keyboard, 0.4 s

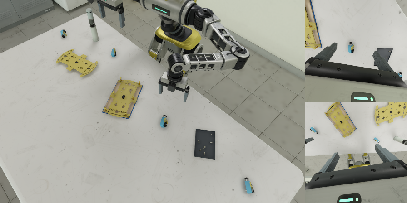R -188 661 957, 0 100 0, -79 0 61, 110. L 87 900 705, 0 100 0, 92 0 -39, 110. Base. Camera 1822, -1 80 60, 100 1 0

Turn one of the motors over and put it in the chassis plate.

R> a13 f8 w12 e6 x10
